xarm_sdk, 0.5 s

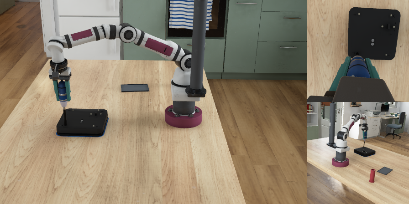R 513 139 166, -2 -15 -99, -100 8 0, 33. Camera 144 1802 893, 0 -91 -41, -100 0 1
arm.set_servo_cartesian([512.9, 138.6, 165.8, 179.8, -8.9, -94.4])
arm.set_gripper_position(356)

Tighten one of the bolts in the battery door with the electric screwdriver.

arm.set_servo_cartesian([505.9, 130.4, 189.5, 179.8, -8.8, -92.9])
arm.set_gripper_position(0)
